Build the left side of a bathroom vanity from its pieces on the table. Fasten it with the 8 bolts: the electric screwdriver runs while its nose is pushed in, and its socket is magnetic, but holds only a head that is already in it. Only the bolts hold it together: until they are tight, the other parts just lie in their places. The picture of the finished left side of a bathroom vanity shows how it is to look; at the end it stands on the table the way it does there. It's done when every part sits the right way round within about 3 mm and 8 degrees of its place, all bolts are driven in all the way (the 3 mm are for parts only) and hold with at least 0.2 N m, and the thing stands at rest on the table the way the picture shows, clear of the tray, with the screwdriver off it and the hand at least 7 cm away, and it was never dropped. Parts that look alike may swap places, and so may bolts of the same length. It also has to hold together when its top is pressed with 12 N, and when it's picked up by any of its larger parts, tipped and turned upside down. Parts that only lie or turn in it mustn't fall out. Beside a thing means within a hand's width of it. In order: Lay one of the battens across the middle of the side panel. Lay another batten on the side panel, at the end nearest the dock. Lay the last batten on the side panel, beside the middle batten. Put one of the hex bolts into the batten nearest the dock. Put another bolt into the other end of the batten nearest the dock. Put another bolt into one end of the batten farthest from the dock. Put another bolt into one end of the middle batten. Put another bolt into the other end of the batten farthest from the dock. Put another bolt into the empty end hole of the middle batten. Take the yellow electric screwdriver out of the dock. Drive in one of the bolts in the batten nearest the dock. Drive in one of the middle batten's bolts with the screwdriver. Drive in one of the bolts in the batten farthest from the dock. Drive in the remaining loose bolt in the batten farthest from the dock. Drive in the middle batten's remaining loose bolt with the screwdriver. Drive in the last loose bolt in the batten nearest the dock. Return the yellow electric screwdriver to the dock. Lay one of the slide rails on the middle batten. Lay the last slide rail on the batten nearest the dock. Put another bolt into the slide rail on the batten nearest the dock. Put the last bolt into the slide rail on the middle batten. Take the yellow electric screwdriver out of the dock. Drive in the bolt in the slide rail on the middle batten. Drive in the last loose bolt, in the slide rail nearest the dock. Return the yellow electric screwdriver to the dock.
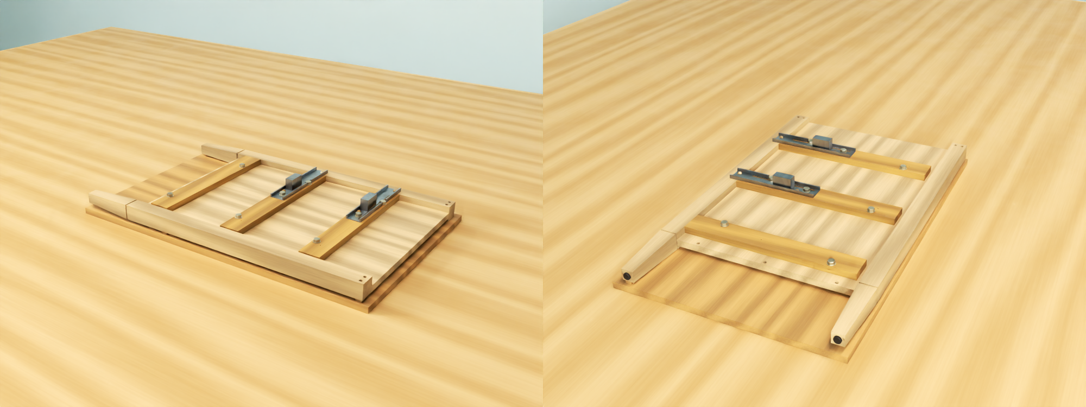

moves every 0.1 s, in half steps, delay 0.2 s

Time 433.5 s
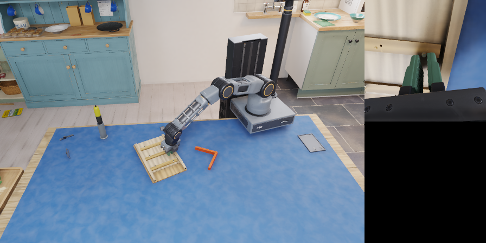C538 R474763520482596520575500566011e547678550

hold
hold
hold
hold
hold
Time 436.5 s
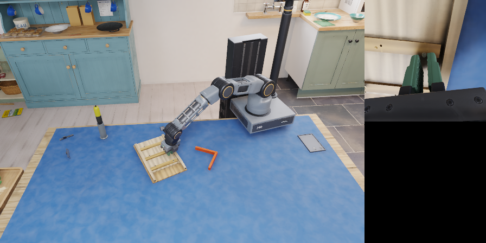C538 R474763520482596520575500566011e547678550

hold
hold
hold
hold
hold
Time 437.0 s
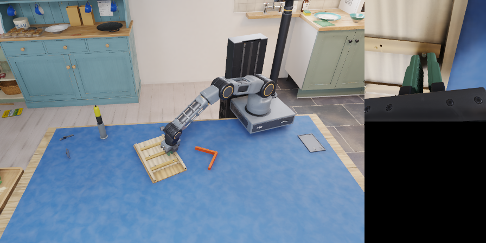C538 R474763520482596520575500566011e547678550

hold
hold
hold
hold
hold
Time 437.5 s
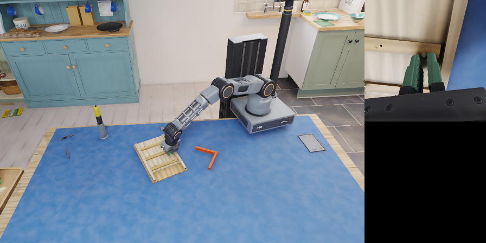C538 R474763520482596520575500566011e547678550

hold
hold
R500498500
R502484501
R503470502500498500500
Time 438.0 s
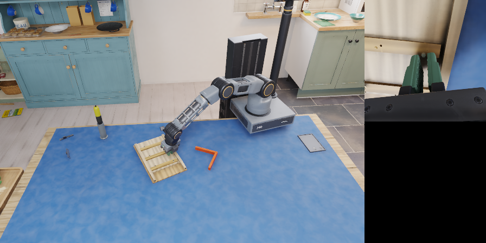C538 R474763520482596520575500566011e547678550

R519458502500488500500
R538454500500478500500
R564458500500464500500
R582464499500454500500
R594470500500448500500
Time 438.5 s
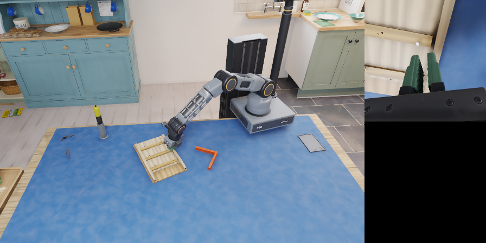C538 R478755520480596519569500572011e550668551

R600474500501448498500
R601480495501450498500
R600482493500452500500
R603484495500454500500
R605484496501456498500
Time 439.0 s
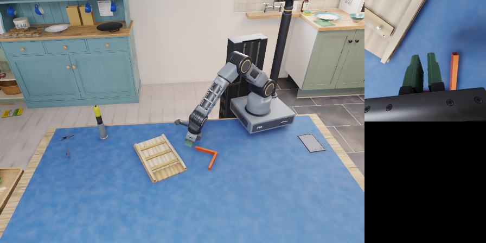C538 R505747519474596507526500597011e566645555

R601488498501460498500
R600490500500462497500
R601494501501464496500
R604494501502468494500
R605494499502472491500
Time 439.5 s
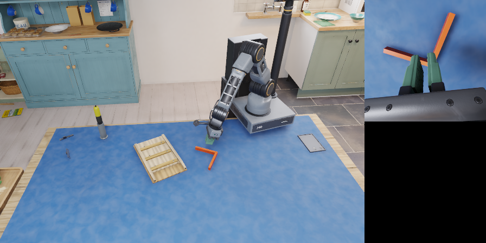C538 R532744519474596497488500599011e582633560

R604492498502476491500
R604492498503480490500
R606492497506486487500
R606494497505492484500
R606498497505496484500
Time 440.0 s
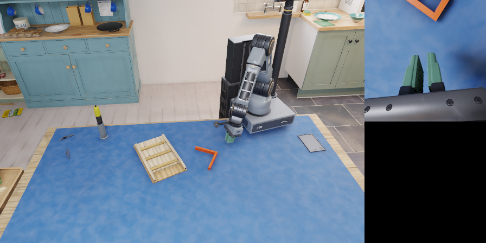C538 R559742518482598494466499594011e595627565

R608500496506498482500
R608498496508500481500
R606500497507502478500
R606500497507502478500
R601498498507500478500
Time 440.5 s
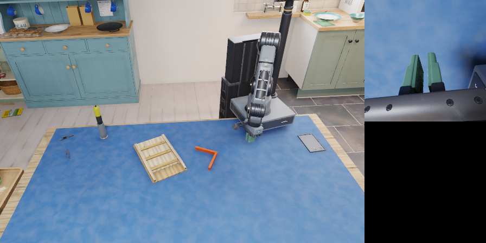C538 R588741518496600499463499593011e604624568

R594494498509500479500
R587494497508500481500
R577496497506502482500
R565498495505502484500
R553498494504500485500
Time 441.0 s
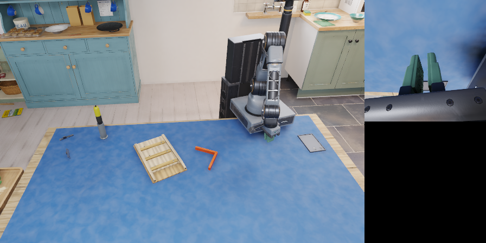C538 R612740518513599506463499593011e609624567

R538500494504500488500
R525500497505500491500
R512500497
hold
hold
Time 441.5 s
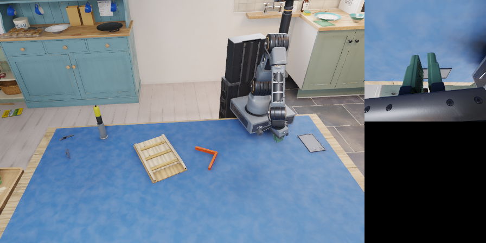C538 R623740517523597510463499593011e611625564

hold
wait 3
B495500496
R494500498500502500500 B484500486
R481498498500506500500 B470501474
R470498499498510499500 B458501463
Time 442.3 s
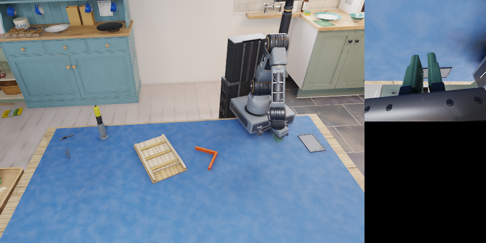C538 R622740517523597510464499593011e611625564

R467500500498510499500 B448502455
R470500499500508500500 B441503449
R474500500500508500500 B436503445
R484500500 B435503447
R494500501 B438503449
